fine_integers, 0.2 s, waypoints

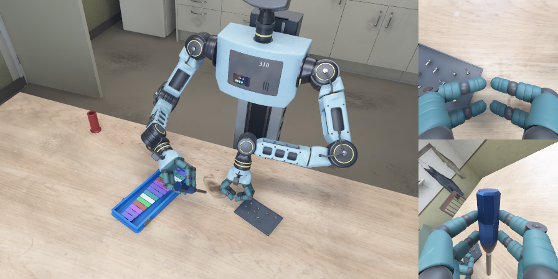R 543 -58 165, 50 82 -28, 55 -55 -63, 23, tips 19 -19 130, 19 20 131, -19 20 131, -19 -19 130. L 422 74 28, 40 3 -92, 9 -100 1, 4, tips 19 10 109, 19 -10 108, -19 -10 108, -19 10 108. Base. Camera 1144 276 987, -68 -29 -67, -42 91 3
54277,-5753,16538,-19421,-3040,-9525,2261,1861,-1902,12970,1857,1978,13085,-1857,1977,13054,-1857,-1919,13050,42155,7370,2848,-30655,-1455,-6341,431,1855,1039,10851,1857,-1012,10815,-1857,-1004,10848,-1857,995,10823,0,0,0

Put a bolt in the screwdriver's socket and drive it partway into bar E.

49871,-15687,18703,-16496,-8218,-11742,854,1861,576,11710,1857,-1827,10740,-1857,-1733,10808,-1857,1684,10949,41034,8705,2949,-27535,-13091,-2753,547,1855,1071,10877,1857,-1118,10869,-1857,-1118,10858,-1857,1111,10834,44,101,1
